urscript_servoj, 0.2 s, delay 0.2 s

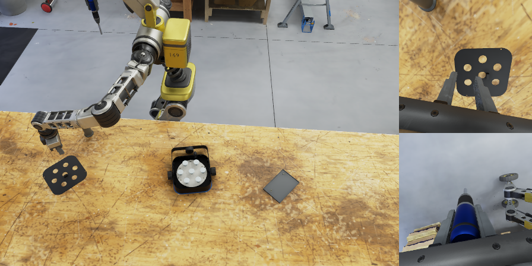R joints 120 55 -115 86 -73 92 -62, 480 -340 289, 0 0 -100, -100 0 0, 34. L joints 107 81 -122 85 -85 73 -145, 401 514 121, 4 -2 -100, -53 84 -4, 32. Torso joints 402. Base. Camera -311 1175 1245, 7 -59 -81, -99 -11 0
servoj([2.1013, 0.9555, -2.0077, 1.4949, -1.2746, 1.6037, -1.0870]) # right
rq_move(177) # right
servoj([1.8620, 1.4128, -2.1297, 1.4829, -1.4794, 1.2675, -2.5353]) # left
rq_move(182) # left
set_torso([0.402])
set_base([0.000, 0.000, 0.0000])

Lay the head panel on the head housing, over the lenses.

servoj([2.1033, 0.9552, -2.0068, 1.4945, -1.2740, 1.6063, -1.0867]) # right
rq_move(200) # right
servoj([1.6882, 1.3491, -2.1524, 1.1791, -1.3507, 1.1440, -2.6076]) # left
set_base([0.000, 0.000, 0.0002])
